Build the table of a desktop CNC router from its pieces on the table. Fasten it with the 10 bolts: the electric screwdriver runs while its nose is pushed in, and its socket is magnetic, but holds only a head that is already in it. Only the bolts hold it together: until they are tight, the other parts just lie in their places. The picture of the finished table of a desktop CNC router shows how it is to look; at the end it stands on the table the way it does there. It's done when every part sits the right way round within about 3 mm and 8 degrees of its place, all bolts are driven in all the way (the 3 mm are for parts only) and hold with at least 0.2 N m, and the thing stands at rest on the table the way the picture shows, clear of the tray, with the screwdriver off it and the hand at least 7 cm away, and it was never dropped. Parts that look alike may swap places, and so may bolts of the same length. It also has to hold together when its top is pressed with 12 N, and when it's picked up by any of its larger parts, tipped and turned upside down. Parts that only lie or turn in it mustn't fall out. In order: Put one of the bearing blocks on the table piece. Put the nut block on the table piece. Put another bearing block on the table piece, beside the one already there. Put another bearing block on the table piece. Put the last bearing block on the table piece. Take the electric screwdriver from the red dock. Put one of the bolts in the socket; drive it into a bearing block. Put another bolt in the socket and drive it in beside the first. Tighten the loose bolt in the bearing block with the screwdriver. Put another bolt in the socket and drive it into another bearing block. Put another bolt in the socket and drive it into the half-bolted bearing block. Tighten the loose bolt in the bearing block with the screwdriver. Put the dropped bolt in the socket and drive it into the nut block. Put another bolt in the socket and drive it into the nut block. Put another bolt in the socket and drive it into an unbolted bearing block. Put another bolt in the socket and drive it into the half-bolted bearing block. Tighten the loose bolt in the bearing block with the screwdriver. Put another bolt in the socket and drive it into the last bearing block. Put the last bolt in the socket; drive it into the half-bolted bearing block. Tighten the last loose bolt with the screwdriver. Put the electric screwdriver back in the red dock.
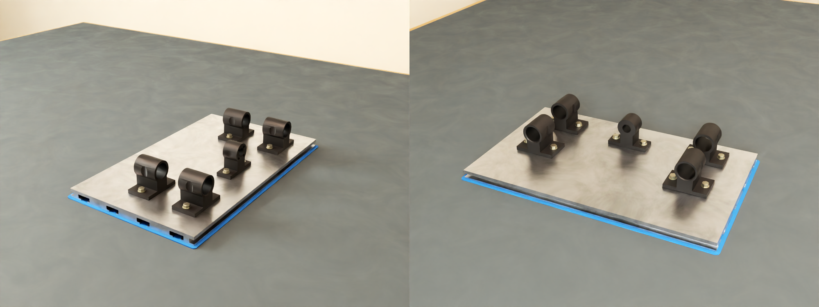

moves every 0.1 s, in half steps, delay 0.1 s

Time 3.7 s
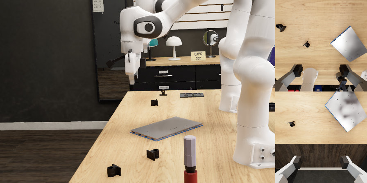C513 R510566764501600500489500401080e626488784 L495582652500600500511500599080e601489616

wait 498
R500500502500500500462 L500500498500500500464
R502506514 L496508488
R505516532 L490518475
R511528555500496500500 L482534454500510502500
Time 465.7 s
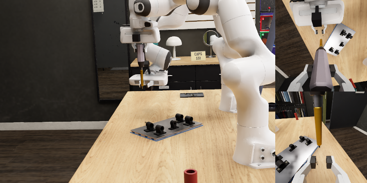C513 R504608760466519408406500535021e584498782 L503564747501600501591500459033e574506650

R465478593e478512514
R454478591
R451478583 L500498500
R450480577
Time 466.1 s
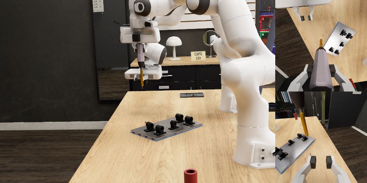C513 R496604777466519408406501535021e580500785 L503564747501600501591500459033e574506650

R458484562
R471490543
R484494523
R491498510
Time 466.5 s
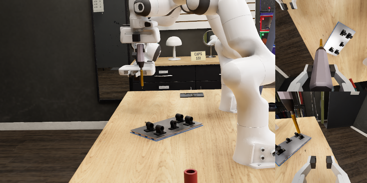C513 R489601789466519408406501534021e574505788 L503564747501600501591500459033e574506650

hold
R500500500
hold
hold
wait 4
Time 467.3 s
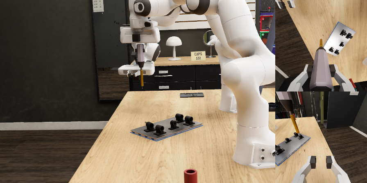C513 R488601789466519408406500535021e573505788 L503564747501600501591500459033e574506650

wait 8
L502502488
L501508471500498500500
L501516445500488500500
L503524422500478500500
L503532406500472500500
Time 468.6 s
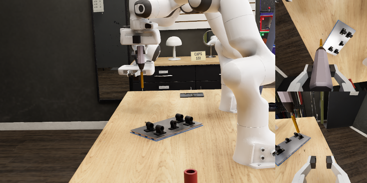C513 R488601789466519408406500535021e573505788 L503568739500600501593500464033e578501643

L504534402500470500500
L504536400500470498500
L504534402500470498500
L502540402498468498500
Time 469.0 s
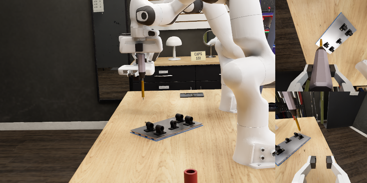C513 R488601789466519408406500535021e573505788 L503575718500600502599500486033e583494631

L505546406498468498500
L504558416498472500500
L500566429498476500500
L503570457498484498500
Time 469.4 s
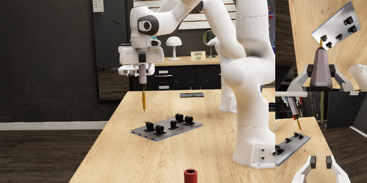C513 R488601789466519408406500535021e573505788 L504587699500600501600500508033e586491624

L501564484
L502552500500500500500
L502536502
L502516502
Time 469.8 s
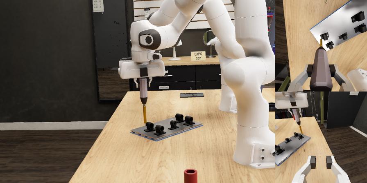C513 R488601789466519408406500535021e574505788 L504599696500600501599499513033e584493626

hold
L500498500
hold
hold
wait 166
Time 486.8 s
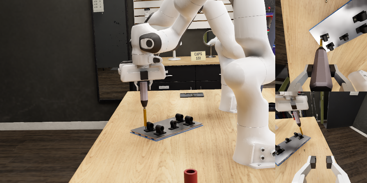C513 R488601789466519408406500535021e574505788 L504601696500600501599500513033e583493627

hold
hold
hold
hold
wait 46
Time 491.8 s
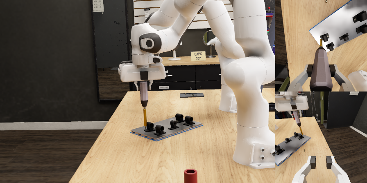C513 R488601789466519408406500535021e574505788 L504601696500600501599500513033e583493627

hold
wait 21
L500500502
L503502504
L505504505
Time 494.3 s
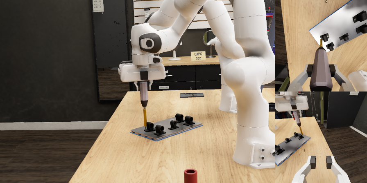C513 R488601789466519408406500535021e574505788 L504601696500600501599500513033e583493628

L505504503
L502504502
L500502500
L500500500
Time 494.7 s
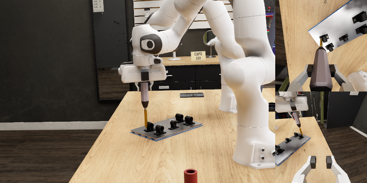C513 R488601789466519408406500535021e574505788 L505603697500600501599500513033e583493628

L500500500
hold
L500500500
hold
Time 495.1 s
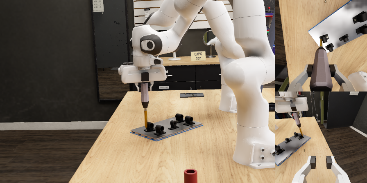C513 R488601789466519408406500535021e574505788 L505603697500600501599500513033e582493628

L500500500
L500500500
L500502500
hold
hold
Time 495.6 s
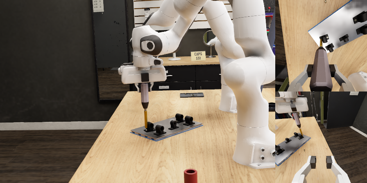C513 R488601789466519408406500535021e574505788 L505604697500600501599500513033e582493628

hold
hold
hold
hold
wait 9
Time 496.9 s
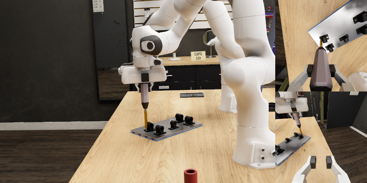C513 R488601789466519408406500535021e574505788 L505604697500600501599500513033e582493628

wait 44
L500498498
L501498496
L503498493
L505498495
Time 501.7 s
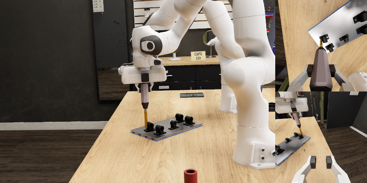C513 R488601789466519408406500535021e574505788 L505604696500600501599500513033e582493628

L503496495
L503496495
L503498495
L501502496
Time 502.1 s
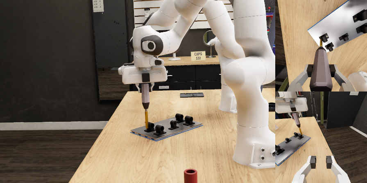C513 R488601789466519408406500535021e574505788 L506604695500600501599500513033e583493627

L500504498
L500504500
L500502502
L500500500
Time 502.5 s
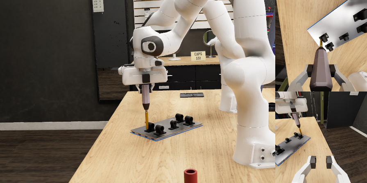C513 R488601789466519408406500535021e574505788 L506605695500600501599500513033e583493628

L500500500
L500500500
hold
L500500500
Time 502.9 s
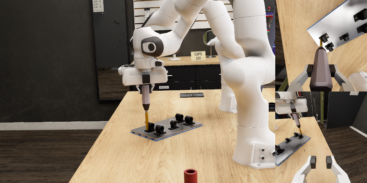C513 R488601789466519408406500535021e574505788 L506605695500600501599500513033e583493628

hold
L500502500
hold
hold
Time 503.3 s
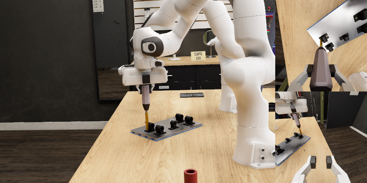C513 R488601789466519408406500535021e574505788 L506605695500600501599500513033e583493628

hold
hold
hold
hold
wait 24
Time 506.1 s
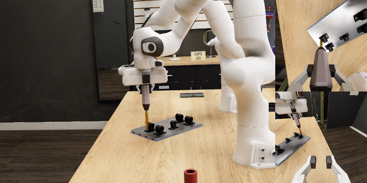C513 R488601789466519408406500535021e574505788 L506605695500600501599500513033e583493628

hold
hold
hold
hold
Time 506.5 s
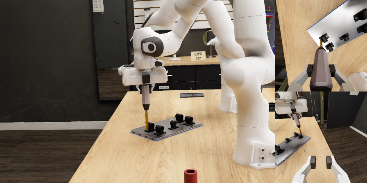C513 R488601789466519408406500535021e574505788 L506605695500600501599500513033e583493628

hold
hold
hold
hold
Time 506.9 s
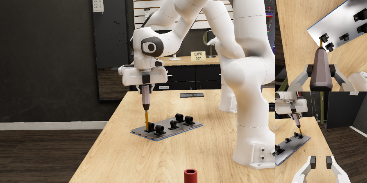C513 R488601789466519408406500535021e574505788 L506605695500600501599500513033e583493628

hold
hold
hold
hold
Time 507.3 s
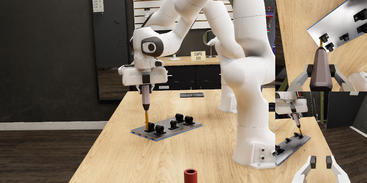C513 R488601789466519408406500535021e574505788 L506605695500600501599500513033e583493628

hold
hold
hold
hold
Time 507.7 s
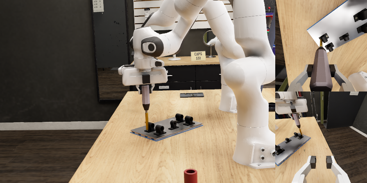C513 R488601789466519408406500535021e574505788 L506605695500600501599500513033e583493628

hold
hold
hold
hold
